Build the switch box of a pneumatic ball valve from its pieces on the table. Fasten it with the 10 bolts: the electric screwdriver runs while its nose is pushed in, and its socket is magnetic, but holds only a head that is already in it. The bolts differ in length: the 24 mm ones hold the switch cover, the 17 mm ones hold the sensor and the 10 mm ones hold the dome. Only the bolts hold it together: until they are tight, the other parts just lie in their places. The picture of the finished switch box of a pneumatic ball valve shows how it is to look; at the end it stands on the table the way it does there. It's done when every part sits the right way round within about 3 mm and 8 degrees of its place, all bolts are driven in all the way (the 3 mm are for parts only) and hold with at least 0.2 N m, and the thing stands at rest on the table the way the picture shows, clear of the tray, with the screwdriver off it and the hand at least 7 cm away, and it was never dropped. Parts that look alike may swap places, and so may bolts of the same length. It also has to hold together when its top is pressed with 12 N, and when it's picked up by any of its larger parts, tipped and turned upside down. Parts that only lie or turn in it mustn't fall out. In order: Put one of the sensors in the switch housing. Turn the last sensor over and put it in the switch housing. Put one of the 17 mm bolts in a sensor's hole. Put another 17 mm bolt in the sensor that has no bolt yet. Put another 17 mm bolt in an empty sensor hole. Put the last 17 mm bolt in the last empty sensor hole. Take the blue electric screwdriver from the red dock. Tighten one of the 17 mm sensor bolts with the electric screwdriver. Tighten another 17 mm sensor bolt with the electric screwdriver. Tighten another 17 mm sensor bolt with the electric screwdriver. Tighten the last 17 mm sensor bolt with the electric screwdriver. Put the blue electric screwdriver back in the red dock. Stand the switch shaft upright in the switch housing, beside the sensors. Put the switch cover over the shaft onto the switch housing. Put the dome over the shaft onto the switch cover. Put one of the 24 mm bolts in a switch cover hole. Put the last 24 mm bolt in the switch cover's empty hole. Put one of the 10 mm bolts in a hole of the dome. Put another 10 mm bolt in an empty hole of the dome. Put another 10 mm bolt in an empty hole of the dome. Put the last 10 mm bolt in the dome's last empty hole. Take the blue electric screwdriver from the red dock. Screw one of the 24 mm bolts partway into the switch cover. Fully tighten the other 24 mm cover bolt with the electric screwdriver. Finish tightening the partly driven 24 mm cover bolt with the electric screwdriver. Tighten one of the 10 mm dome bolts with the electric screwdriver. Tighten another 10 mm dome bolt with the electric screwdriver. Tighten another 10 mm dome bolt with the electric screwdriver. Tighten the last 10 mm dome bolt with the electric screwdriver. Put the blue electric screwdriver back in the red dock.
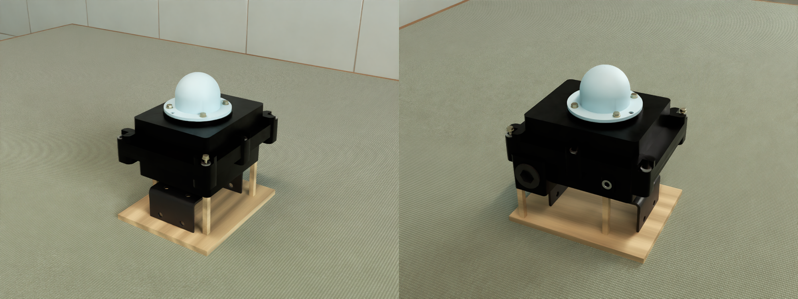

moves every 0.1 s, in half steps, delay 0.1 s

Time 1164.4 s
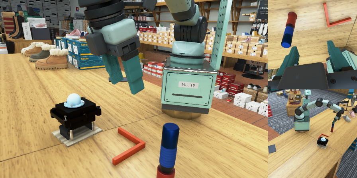C518 R502526344526594521437500578065e520449403

R579520465491474509500
R571526469491476509500
R552528478493482507500
R534526487495490504500
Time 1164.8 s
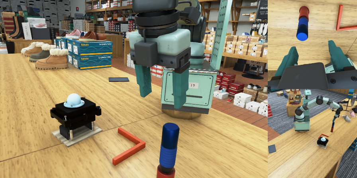C518 R519531336515597518423500564069e530446400

R517522493
R505514496500498500504
R500506500
hold
